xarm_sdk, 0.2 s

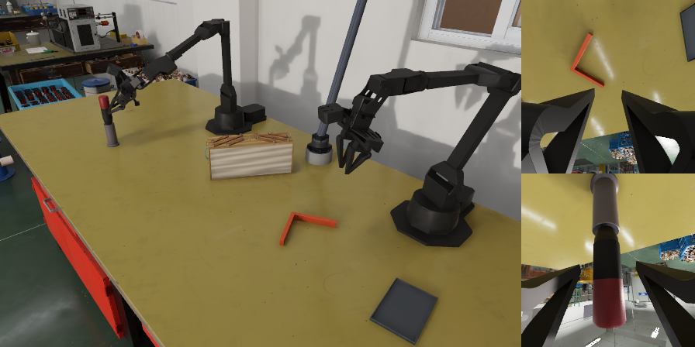R 514 -615 156, 65 -44 -63, 55 83 -1, 62. L 327 335 229, 25 -13 -96, 46 89 0, 30. Camera 1002 781 664, -58 -64 -50, -74 67 1
right.set_servo_cartesian([514.4, -614.6, 155.8, -179.0, 51.1, 147.3])
right.set_gripper_position(795)
left.set_servo_cartesian([327.4, 335.1, 229.4, -179.7, 16.2, 152.4])
left.set_gripper_position(386)

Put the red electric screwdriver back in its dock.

right.set_servo_cartesian([498.9, -602.3, 172.1, -179.1, 51.3, 147.3])
left.set_servo_cartesian([327.4, 335.1, 229.4, -179.7, 16.2, 152.3])
